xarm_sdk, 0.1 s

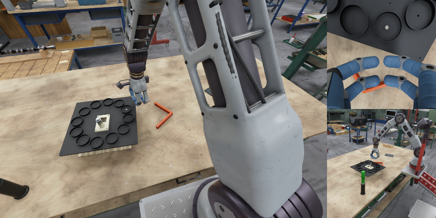R 796 151 123, -1 7 -100, 97 25 0, 6, tips 18 -11 131, 18 11 131, -18 11 131, -18 -11 131. Base. Head -16 48. Camera 289 168 614, 64 -18 -74, -27 -96 0
arm.set_servo_cartesian([796.0, 150.8, 123.0, 179.7, -4.1, 104.5])
arm.set_gripper_position(38)
arm.move_thumb(18.0, -10.6, 130.7)
arm.move_index(18.4, 11.0, 130.6)
arm.move_middle(-18.4, 11.1, 130.8)
arm.move_ring(-18.4, -10.9, 130.7)
base.move(0.0, 0.0, 0.0)
head.move(-15.9, 48.0)

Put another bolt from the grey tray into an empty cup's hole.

arm.set_servo_cartesian([799.1, 103.1, 127.0, 179.8, -4.0, 104.5])
arm.set_gripper_position(40)
arm.move_thumb(18.0, -10.4, 130.3)
arm.move_index(18.4, 10.9, 130.7)
arm.move_middle(-18.4, 10.4, 130.5)
arm.move_ring(-18.4, -11.2, 130.9)
